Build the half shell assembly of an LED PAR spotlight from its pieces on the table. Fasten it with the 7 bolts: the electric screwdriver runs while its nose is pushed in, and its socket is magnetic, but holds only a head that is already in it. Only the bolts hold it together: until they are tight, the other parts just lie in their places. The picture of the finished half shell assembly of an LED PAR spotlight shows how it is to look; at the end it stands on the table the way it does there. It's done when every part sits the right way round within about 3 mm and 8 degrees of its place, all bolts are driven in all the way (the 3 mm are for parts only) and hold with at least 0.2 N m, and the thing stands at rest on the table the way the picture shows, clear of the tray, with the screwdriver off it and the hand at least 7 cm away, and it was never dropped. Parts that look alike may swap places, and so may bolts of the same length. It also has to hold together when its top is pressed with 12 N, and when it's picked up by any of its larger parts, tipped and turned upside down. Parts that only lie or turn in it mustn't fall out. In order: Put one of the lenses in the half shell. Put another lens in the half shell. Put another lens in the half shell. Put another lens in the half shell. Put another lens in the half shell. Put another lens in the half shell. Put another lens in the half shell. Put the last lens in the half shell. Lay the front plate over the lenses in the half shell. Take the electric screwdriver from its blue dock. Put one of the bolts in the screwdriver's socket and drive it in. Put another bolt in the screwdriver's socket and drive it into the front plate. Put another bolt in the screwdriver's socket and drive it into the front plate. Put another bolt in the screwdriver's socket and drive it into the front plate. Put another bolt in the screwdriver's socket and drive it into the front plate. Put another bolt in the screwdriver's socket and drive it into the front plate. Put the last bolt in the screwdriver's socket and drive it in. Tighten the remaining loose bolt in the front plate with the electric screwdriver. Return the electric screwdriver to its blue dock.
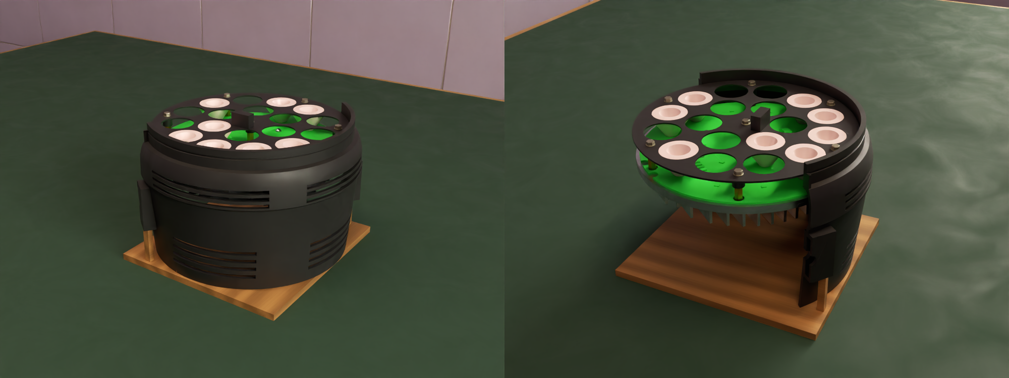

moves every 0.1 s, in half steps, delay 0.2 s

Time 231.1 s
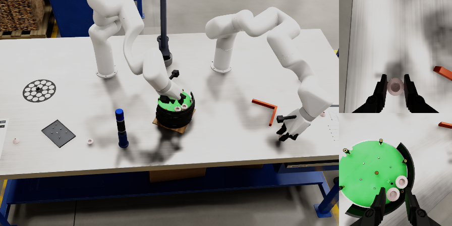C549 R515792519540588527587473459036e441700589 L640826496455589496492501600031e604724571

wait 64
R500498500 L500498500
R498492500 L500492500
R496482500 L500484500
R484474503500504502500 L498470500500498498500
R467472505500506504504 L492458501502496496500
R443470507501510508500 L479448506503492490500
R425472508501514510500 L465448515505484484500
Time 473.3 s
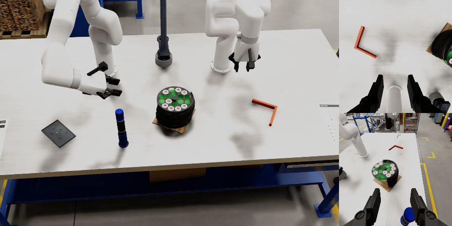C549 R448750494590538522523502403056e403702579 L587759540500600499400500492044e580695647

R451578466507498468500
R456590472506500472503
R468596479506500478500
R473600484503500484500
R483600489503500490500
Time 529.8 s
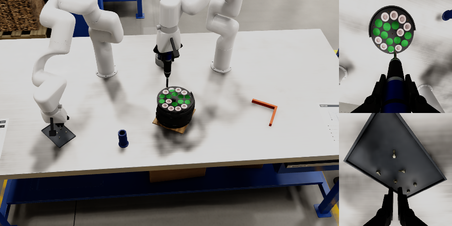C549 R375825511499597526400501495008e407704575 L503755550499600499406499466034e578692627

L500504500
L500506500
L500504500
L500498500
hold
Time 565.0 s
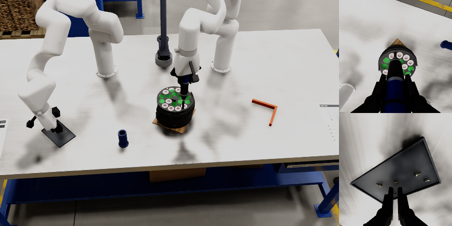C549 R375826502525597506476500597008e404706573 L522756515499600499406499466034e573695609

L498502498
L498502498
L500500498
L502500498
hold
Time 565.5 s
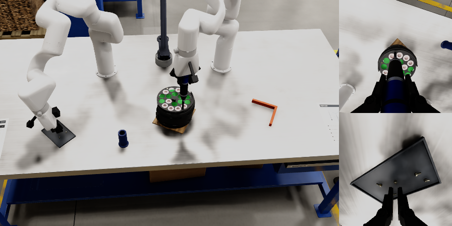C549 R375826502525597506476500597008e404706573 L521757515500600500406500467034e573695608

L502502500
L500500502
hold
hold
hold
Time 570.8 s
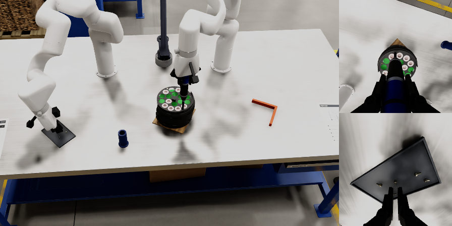C549 R375825502525597506476500597008e404706573 L522758515499600499406499467034e573695609

R500502500 L502512502
R500506500
R502512500 L502514502
R502514500
R502514502
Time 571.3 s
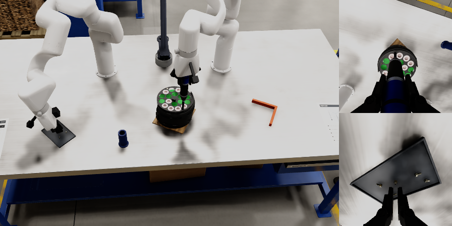C549 R375826502525597506476500597008e404706573 L522758515499600499406499467034e573695609

R500510502
R500506500
L502514502
R500502500
hold
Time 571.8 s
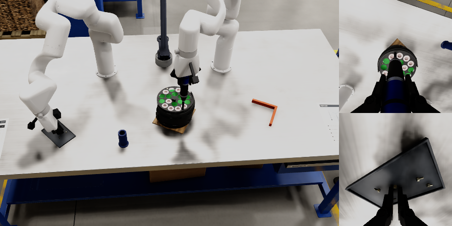C549 R375829502525597506476500597008e404707572 L522758515499600499406499467034e573695609

hold
L502514502
R500502500500500500495
hold
hold
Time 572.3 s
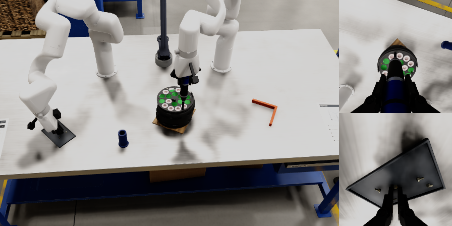C549 R375829502525597506476500597008e404707572 L522759515499600499406499467034e573695609

L502514502
hold
hold
hold
L502514502
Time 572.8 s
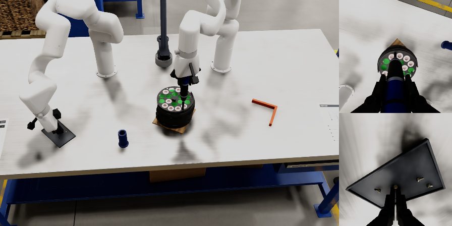C549 R375829502525597506476500597002e404707572 L522759515499600499406499467034e573695609

hold
hold
hold
hold
hold
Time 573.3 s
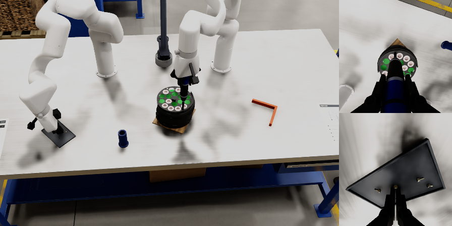C549 R375829502525597506476500597002e404707572 L522759515499600499406499467034e573695609

hold
hold
hold
hold
hold
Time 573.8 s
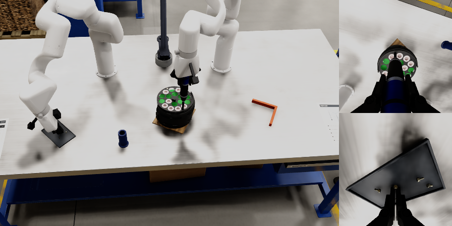C549 R375829502525597506476500597002e404707572 L522759515499600499406499467034e573695609

hold
hold
hold
hold
hold
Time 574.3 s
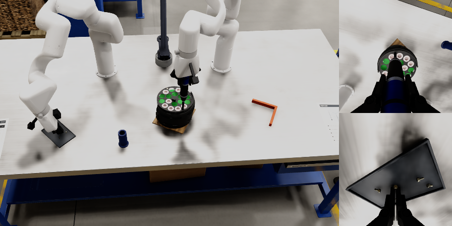C549 R375829502525597506476500597002e404707572 L522759515499600499406499467034e573695609

hold
hold
hold
hold
hold
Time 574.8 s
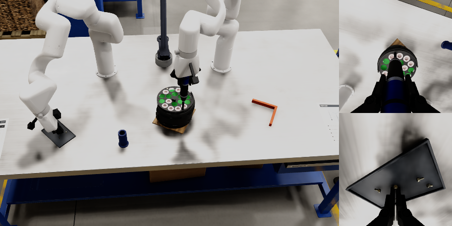C549 R375829502525597506476500597002e404707572 L522759515499600499406499467034e573695609

hold
hold
hold
hold
hold
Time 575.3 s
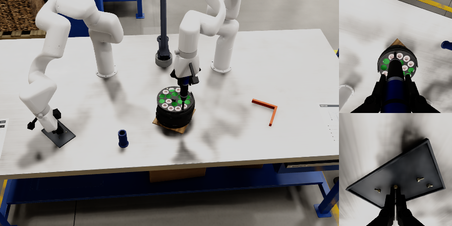C549 R375829502525597506476500597002e404707572 L522759515499600499406499467034e573695609

hold
hold
hold
R500496500 L500512502
R500488500 L500510502
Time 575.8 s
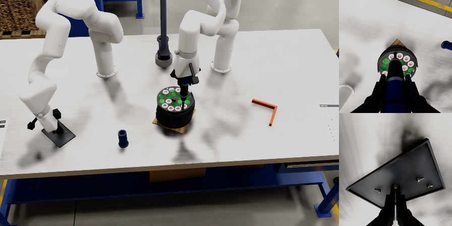C549 R375829502525597506476500597002e404707572 L522759515499600499406499467034e573695609

R502476500500498500500 L500506502
R504466502498494498500 L500500500
R512460505496484496500 L498490500
R521458510495474492500 L498480502
R539466517493458487500 L489468509
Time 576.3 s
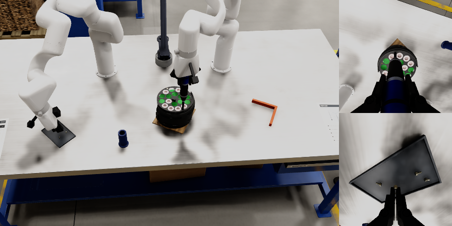C549 R376824502526596506473501596002e405704575 L522758515499600499406499467034e573695609

R546474524489448483500 L477458514
R552480528486440479500 L454464524
R554480527482436476500 L435470533
R558484529480434476500 L416474543
R558484527478436476500 L408480548
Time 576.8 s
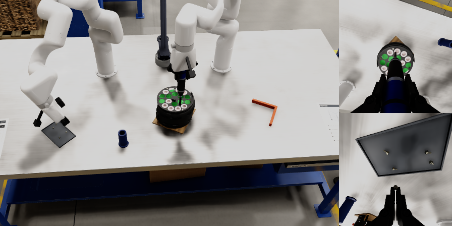C549 R386816508535593510437516576002e406700582 L515751519500600500406500466034e572695609

R556484529478438476500 L405488550
R558482531476438474500 L399488554
R560482529474440474500 L399488554
R558484529472440472500 L397490554
R558484527470440471500 L401492552
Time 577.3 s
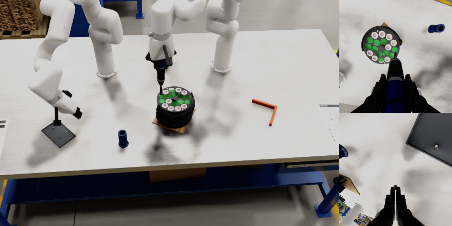C549 R402811515548587515413544524002e407698588 L491747532500600499406500466034e565697605

R554484529468442471500 L406494548
R552482530466444471500 L425496538
R553484533464444471500 L443502529
R556484531462446469500 L466504517
R556484529462448469500 L483504511
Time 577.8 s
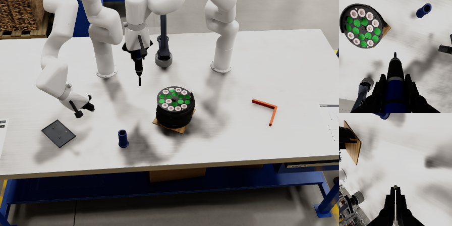C549 R416807523559578520430562466002e409696592 L468746543500600500406500466034e554703600

R556484531462450469500 L494500501
R556486531459450468500
R556488531459452466500
R558486529457452466500
R556486527457456466500
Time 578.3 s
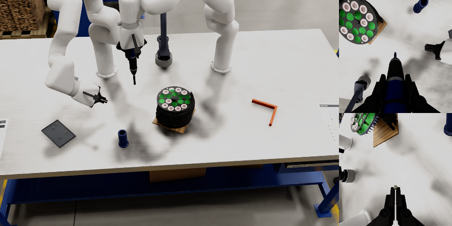C549 R431803531570568524474555420002e412694596 L464747545500600500406500467034e553703600

R558484527455458466500
R556486527455462466500
R556488525459466468500 L500498500
R558490527464472475500
R556490523473480482500
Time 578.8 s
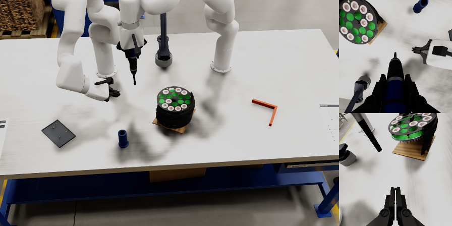C549 R445800538578556527520519404002e414694599 L464747545500600500406499467034e553703600

R550494520485488489500
R543498518493494493500
R531498511
R520500506
R508500503
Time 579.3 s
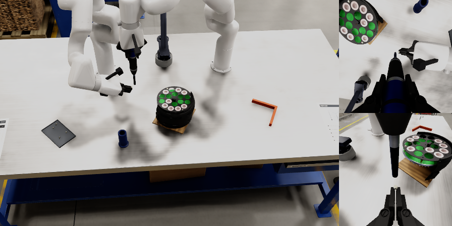C549 R458798543581551529534499406002e416693602 L464747545500600500406499467034e553703600

hold
R500498500
hold
hold
hold
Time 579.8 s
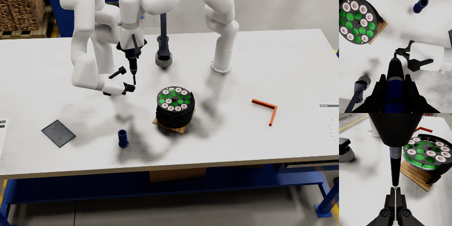C549 R460798544581551529534499406002e417693603 L464747545500600500406499467034e553703600

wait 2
L500500500
L500502500
L500504500
L500506500
L500506500
L502506500
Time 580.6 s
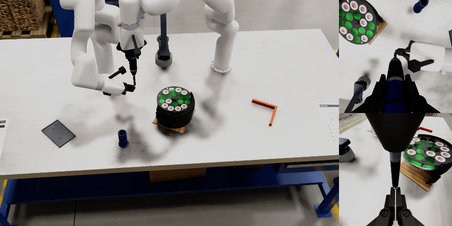C549 R460798544581551529534499406002e417693603 L464749545500600500406499467034e553703600

L500502500
L500504500
L500506502
R500498500 L502496500
L500494500
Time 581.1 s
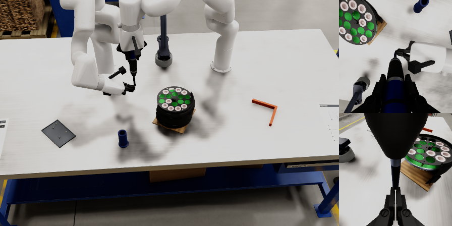C549 R460798544581551529534499406002e417693603 L464750545499600499406499467034e554703600

hold
hold
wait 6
L500498500502498500500
L500498500502490500500
L502500500500478500500
